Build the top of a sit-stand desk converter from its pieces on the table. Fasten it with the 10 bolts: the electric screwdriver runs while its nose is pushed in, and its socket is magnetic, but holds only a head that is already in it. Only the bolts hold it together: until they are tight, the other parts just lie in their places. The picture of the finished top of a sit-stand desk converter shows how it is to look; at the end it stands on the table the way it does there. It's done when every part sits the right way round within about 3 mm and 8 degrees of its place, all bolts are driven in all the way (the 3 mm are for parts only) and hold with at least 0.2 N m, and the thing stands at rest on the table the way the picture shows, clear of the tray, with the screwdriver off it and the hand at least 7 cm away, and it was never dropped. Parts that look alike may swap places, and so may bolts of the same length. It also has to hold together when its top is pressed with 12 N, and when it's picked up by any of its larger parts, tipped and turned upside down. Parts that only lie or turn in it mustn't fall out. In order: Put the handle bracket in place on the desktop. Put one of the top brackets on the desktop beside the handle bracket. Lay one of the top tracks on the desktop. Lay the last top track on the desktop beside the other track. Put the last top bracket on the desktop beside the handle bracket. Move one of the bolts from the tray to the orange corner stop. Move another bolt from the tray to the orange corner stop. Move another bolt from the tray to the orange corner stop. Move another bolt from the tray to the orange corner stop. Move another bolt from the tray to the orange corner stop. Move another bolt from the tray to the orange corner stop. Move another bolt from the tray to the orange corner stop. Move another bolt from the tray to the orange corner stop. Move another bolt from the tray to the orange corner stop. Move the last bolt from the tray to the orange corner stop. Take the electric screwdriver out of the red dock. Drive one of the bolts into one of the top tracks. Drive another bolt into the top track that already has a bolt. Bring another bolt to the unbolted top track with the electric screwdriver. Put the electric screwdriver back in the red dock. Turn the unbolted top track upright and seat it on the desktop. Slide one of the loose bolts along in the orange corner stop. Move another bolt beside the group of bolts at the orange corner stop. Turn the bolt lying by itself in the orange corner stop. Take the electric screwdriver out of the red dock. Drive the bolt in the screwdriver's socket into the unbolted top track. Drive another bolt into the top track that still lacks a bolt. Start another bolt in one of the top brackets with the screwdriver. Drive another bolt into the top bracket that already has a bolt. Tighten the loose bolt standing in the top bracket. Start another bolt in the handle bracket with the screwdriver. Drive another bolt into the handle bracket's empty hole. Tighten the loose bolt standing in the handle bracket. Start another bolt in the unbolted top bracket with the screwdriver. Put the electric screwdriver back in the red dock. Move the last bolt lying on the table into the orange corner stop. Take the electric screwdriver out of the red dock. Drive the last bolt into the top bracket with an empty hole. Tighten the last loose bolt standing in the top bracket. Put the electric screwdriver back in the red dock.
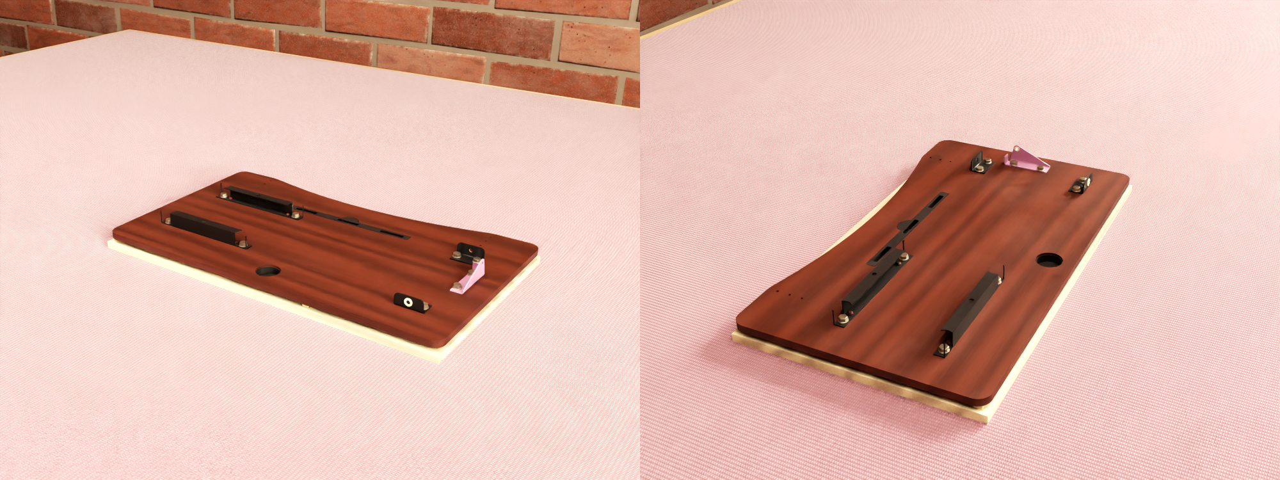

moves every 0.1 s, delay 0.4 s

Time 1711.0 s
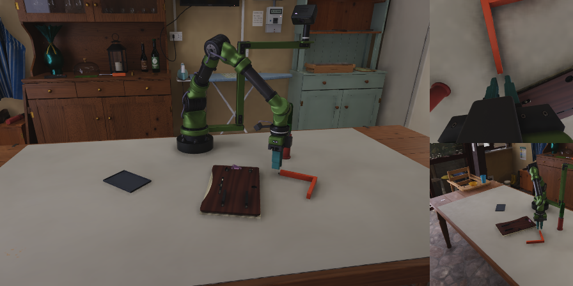C521 R558622494501600499453500412017e503515520

R501505500
R502503499
R502502499
R501501499
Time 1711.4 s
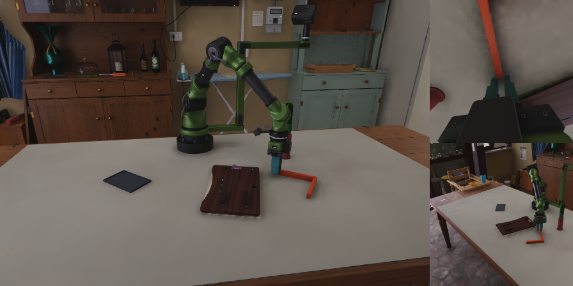C521 R558627494500600500453500412017e505518518

R500500499500500500492
hold
R500500500
hold
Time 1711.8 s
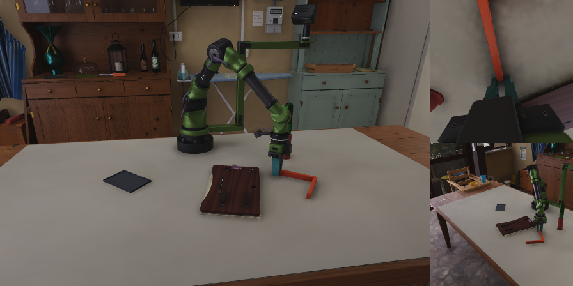C521 R559628494500600500453500412017e505519517

hold
hold
hold
hold
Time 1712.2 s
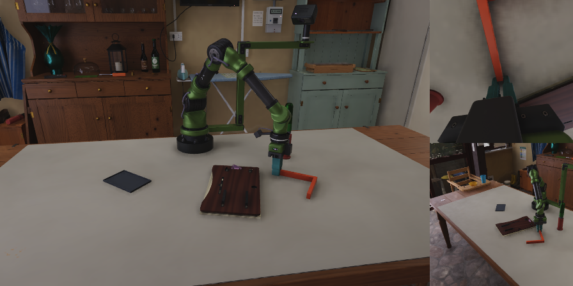C521 R559628494500600500453500412011e505519517

hold
hold
hold
Re508496510
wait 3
R499499501
R497497502
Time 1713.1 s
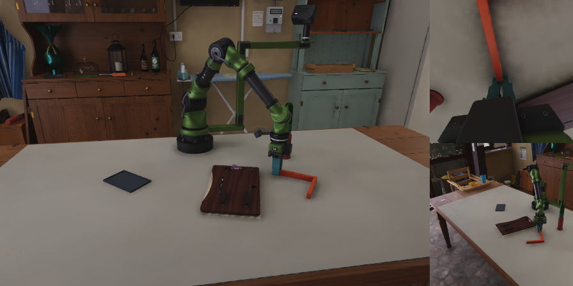C521 R559628494500600500453500412010e507518518

R494497503
R492499504
R491500505
R491501505
R493502504
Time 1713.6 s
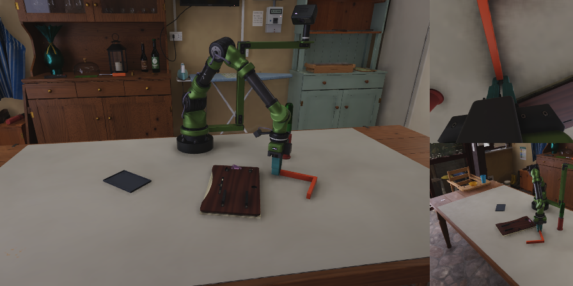C521 R558628494500600500453500412010e507517520

R496503502
hold
R499501500500500500505
hold
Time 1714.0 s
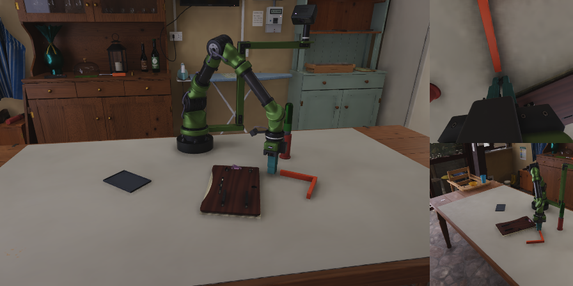C521 R554628496500600500453500412010e505515521

R500500500
hold
hold
hold
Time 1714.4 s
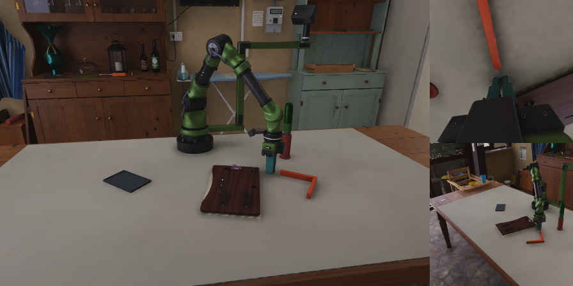C521 R553628497500600500453500412010e505515521

hold
hold
hold
Re504498505
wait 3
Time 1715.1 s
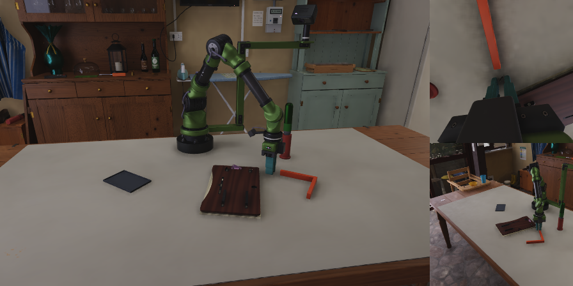C521 R553628497500600500453500412015e505515521

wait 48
R500498500
R500493500
R500490500500501500500
R500492499500504500500
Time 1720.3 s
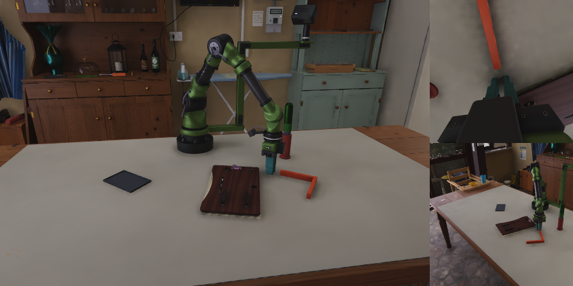C521 R553628497500600500453500412015e506515522

R501495499500508500495
R501497498500511500500
R501497497500514500500
R501497497500517500505
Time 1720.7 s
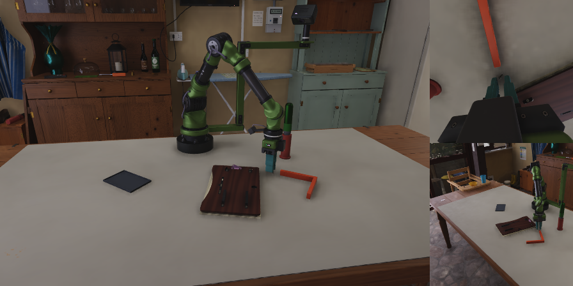C521 R553625496500600499452500412015e505513523

R501497497500518500500
R502497497500518500500
R502497498500518500500
R502497497500519500500
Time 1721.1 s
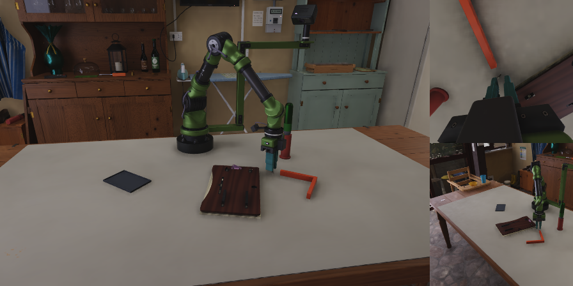C521 R554624495500600499436500423012e505513525

R502496497500518500500
R501496497500518500500
R501497498500518500500
R502497498500518500500
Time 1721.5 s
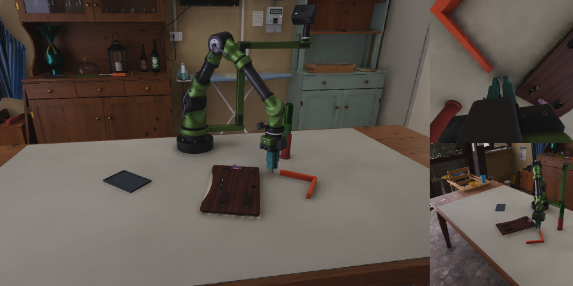C521 R554623494500600500417500444010e506512526

R502497497500517500500
R502498497500514500500
R501499499500511500500
R500499499500508500500
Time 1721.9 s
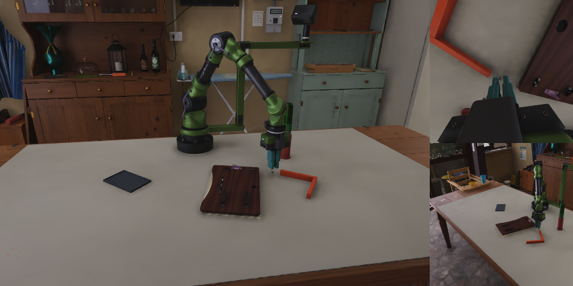C521 R555621493500600500405500469010e507512527

R500499499500504500500
hold
hold
R500500500500500500500
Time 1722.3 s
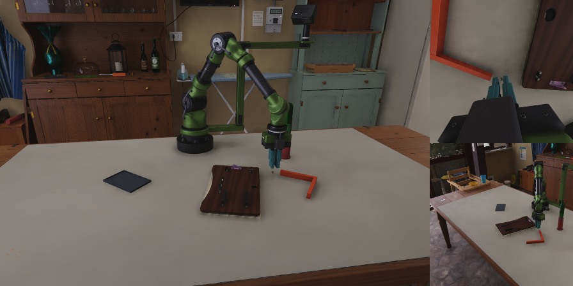C521 R555620492500600500401500489010e509512528

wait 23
R500501504
R500502510
R500503513
R499504513
R499508510
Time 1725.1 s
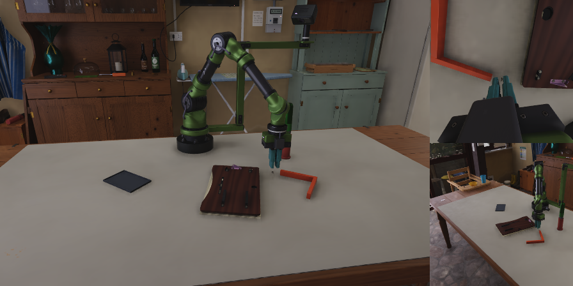C521 R555620492500600500400500491010e509512529

R500513505
R500513501
R500510500
R500508500
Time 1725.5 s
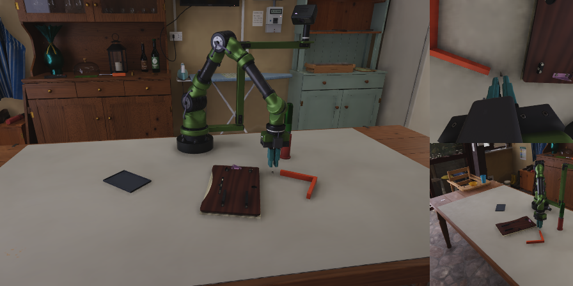C521 R555622497500600500400500491010e509511531

R500507500
hold
R500501500500500500497
hold
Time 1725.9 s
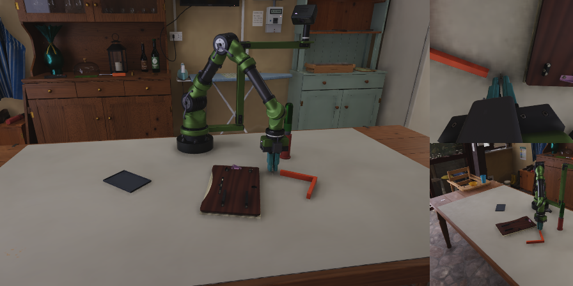C521 R555627498500600500400500491010e511513529

hold
hold
hold
hold
hold
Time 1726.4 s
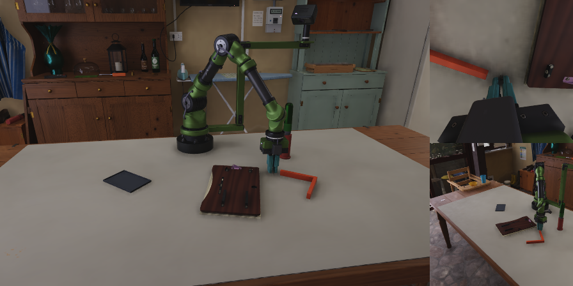C521 R555628498500600500400500491010e512514528

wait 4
Re503500504
hold
R500500500
hold
hold
hold
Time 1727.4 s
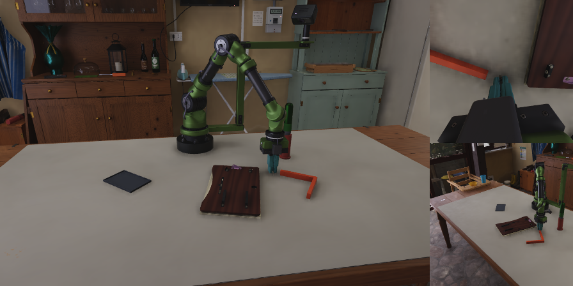C521 R555628498500600500400500491006e512514529

R500498500
R500493500
R500489500500498500500
R500487499500495500500
R501487497500492500500
R502489497500488500500
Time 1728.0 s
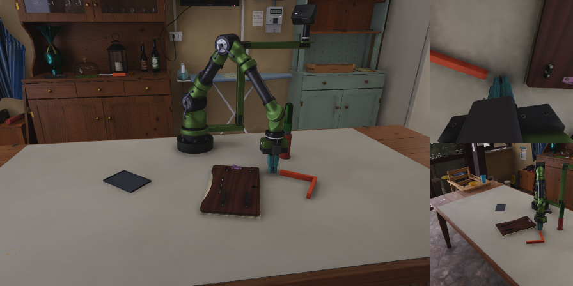C521 R555628498500600500400500491006e512514529

R503491497500485500500
R503492496500483500500
R503493496500482500500
R502495496500481500500
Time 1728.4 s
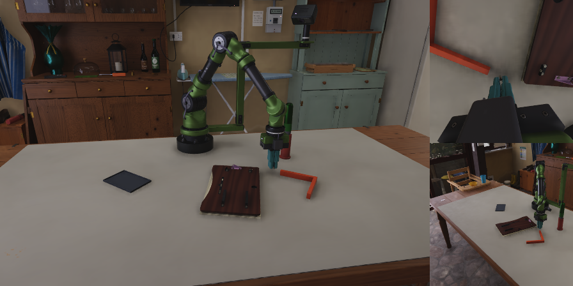C521 R555623497500600500401500484006e510511531

R502496496500481500500
R502496496500482500500
R503497496500482500500
R503497496500482500500
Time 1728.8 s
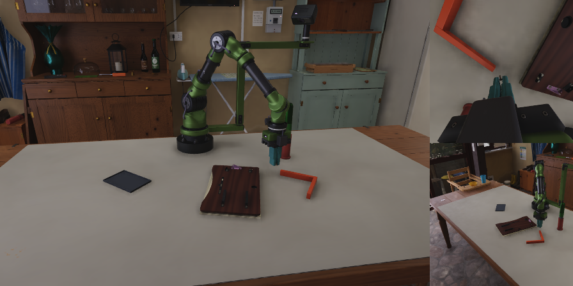C521 R557619496500600499408500460006e508511530

R503497496500482500500
R503498496500482500500
R502499496500482500500
R502499496500482500500
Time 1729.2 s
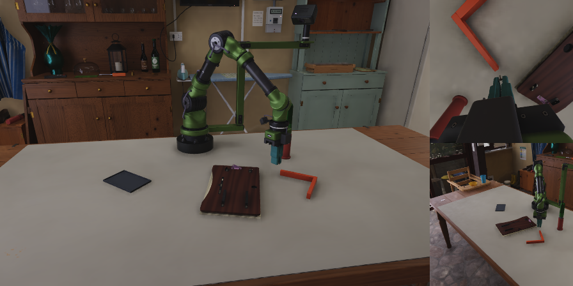C521 R558617494500600499424500436006e507511528

R502499496500481500500
R502498496500482500500
R502498496500482500500
R503499496500482500500
